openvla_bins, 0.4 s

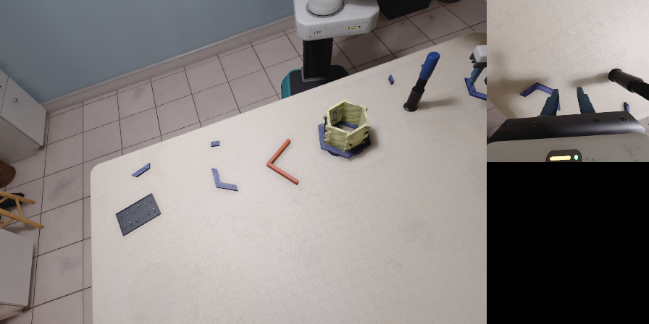R 752 -260 946, 17 51 84, -98 0 20, 35. Base. Camera 937, -17 -50 -85

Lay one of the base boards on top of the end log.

170 110 179 128 130 132 81 128 128 128
